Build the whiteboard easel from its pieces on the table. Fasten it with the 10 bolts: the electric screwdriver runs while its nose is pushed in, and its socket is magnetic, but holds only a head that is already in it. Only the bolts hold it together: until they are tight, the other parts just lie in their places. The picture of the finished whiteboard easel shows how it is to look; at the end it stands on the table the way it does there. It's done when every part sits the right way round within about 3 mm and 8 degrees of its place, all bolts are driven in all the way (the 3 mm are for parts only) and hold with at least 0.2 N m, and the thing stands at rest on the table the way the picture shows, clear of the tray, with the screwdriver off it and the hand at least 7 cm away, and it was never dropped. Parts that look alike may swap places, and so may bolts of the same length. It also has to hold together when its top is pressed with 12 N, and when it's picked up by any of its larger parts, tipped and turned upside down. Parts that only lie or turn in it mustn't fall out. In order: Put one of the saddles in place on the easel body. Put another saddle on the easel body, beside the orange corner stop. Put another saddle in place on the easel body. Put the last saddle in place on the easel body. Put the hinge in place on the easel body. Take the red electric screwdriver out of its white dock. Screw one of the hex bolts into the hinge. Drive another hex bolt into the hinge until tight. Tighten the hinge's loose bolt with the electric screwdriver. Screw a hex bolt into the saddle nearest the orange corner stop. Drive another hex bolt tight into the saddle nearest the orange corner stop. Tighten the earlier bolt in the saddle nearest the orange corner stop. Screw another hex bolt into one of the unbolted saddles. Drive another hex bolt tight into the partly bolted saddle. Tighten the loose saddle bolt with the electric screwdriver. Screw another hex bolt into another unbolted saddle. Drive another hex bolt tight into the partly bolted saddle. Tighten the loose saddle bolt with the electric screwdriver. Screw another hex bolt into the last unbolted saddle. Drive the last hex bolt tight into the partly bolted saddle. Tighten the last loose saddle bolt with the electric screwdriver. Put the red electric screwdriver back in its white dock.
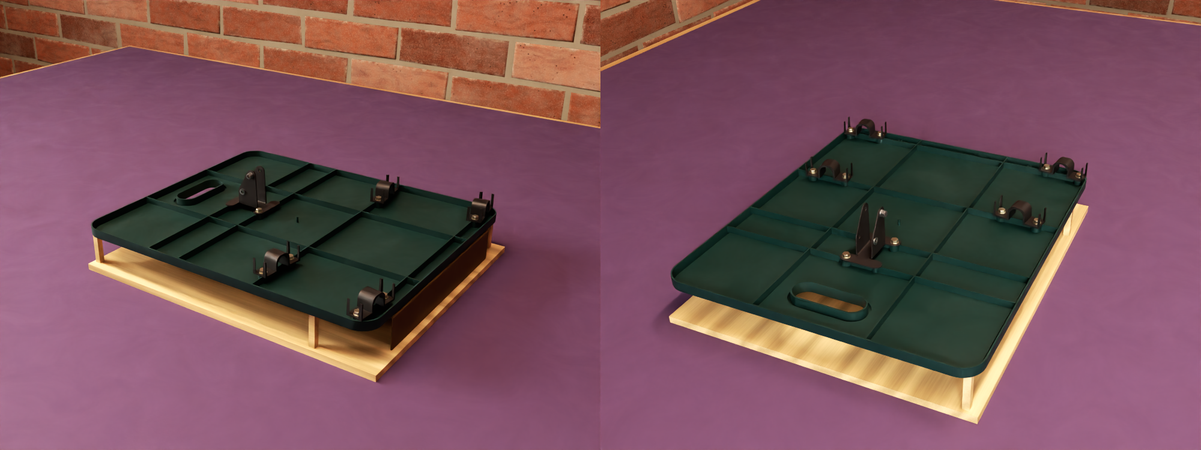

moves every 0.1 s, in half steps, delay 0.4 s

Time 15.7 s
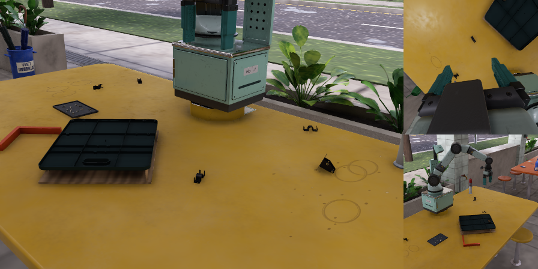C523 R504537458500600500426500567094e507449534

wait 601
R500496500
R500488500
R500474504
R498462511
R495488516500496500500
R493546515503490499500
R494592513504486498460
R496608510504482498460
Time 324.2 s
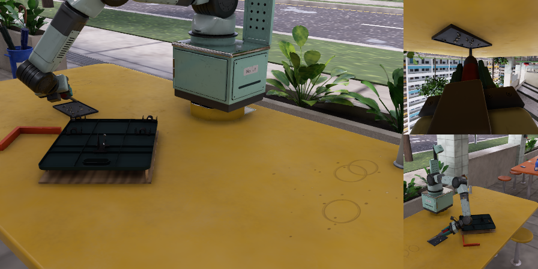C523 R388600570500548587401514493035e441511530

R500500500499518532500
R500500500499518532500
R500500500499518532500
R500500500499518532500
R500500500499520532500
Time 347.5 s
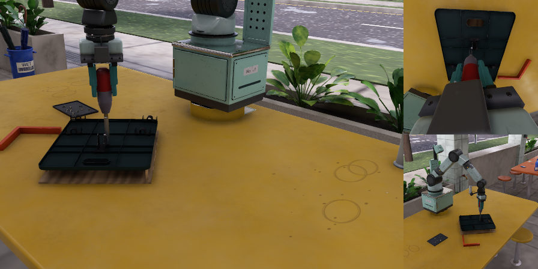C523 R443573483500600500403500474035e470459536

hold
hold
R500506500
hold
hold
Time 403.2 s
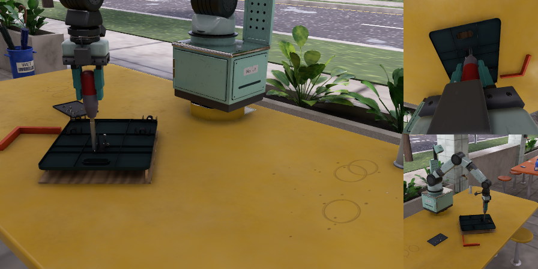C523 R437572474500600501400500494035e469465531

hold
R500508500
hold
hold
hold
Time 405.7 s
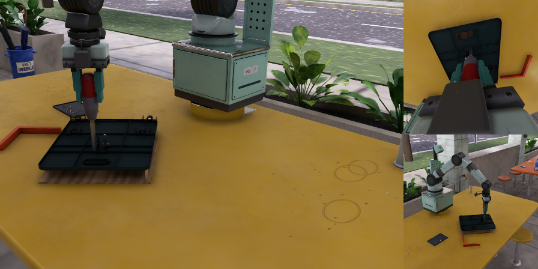C523 R437574474500600501400500493035e468466530

hold
hold
R502504501
R502502501
R500500500
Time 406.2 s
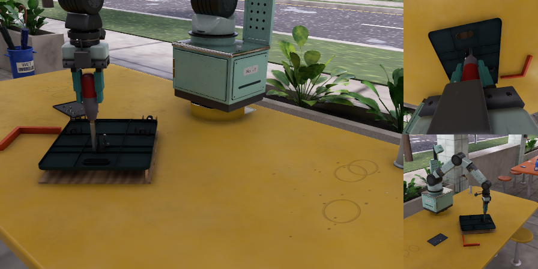C523 R436574474500600501400500494035e468466530

R500498500
hold
hold
hold
hold
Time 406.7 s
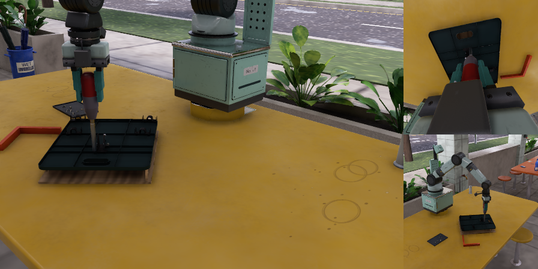C523 R437573474500600500400500494035e468466531

Re490502505
hold
hold
hold
hold
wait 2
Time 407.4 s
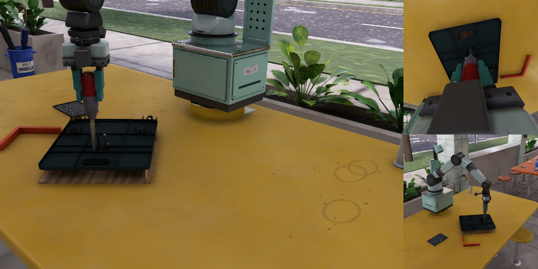C523 R437573474500600500400500494035e467466531

hold
hold
hold
hold
R496502500499500497500
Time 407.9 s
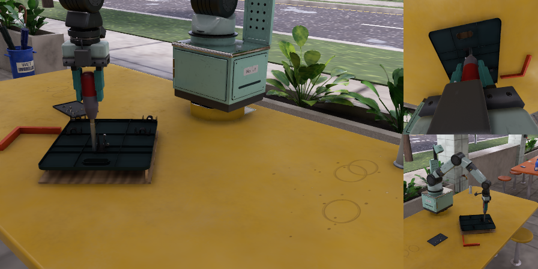C523 R437573474500600500400500494035e467466531

R490504501500500493500
R484504499501500487500
R479504496504500482500
R475504494504500479500
R474506496504502479500
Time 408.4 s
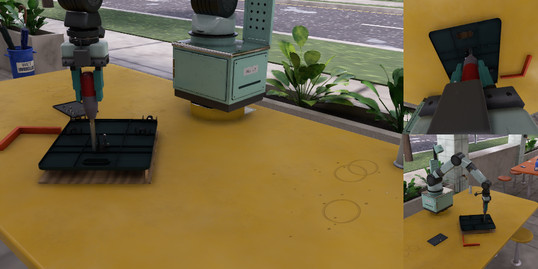C523 R436573474502600500400502494035e466467532

R473508495504502479500
R473508495504500479500
R474510496504500479500
R474510496504500479500
R474512496504500479500
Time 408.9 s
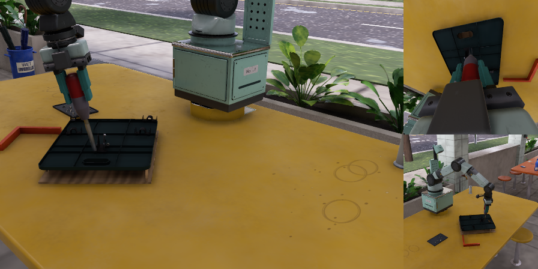C523 R429574473522597504403522495035e455478531

R474512496504500479500
R477512495504500482500
R482510496504500486500
R488504497503500492500
R496498500
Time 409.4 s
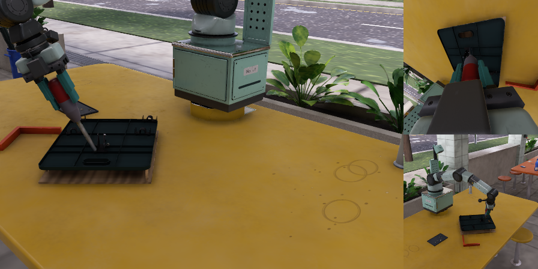C523 R422576471543590508410543496035e446499528

R500494500
R500492500
R500490500
R500490500
R500492500
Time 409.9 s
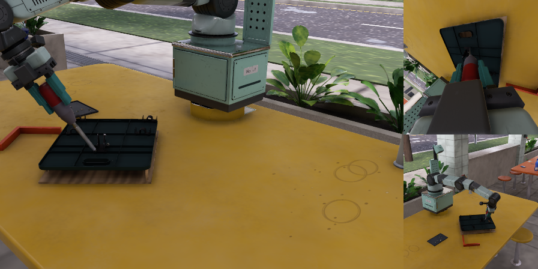C523 R420577471549587510413549497035e445512526

hold
hold
hold
hold
hold
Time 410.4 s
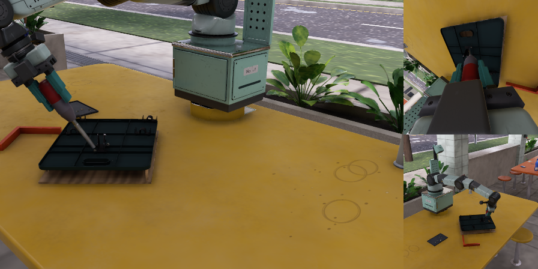C523 R420575471549587510413549497035e445511526

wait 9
R500496500
R498490499
R499480502500504500500
R502470501502508504500
R504458500506516509500
R511450502512528515500
R514442504515538521500
R520438505516546524500
R524440510516548524500
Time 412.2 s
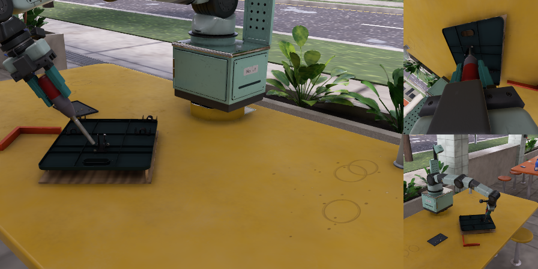C523 R420571471547588509412547502035e445503527

R535446519513550525500
R543458529511550523500
R551472539509550524500
R550492540507550523500
R546514533505552522500
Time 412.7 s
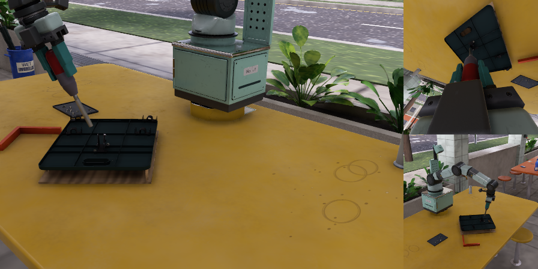C523 R425556473531595506413526542035e456475533

R537534523505552519500
R528540512503546518500
R520538505499538516500
R514534504498528511500
R510528504499518506500
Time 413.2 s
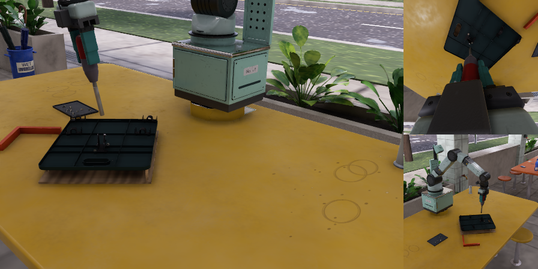C523 R438555482511599502439506579035e474456538

R506522501500508504500
R502518501
R502514501
R500510500
R500508500
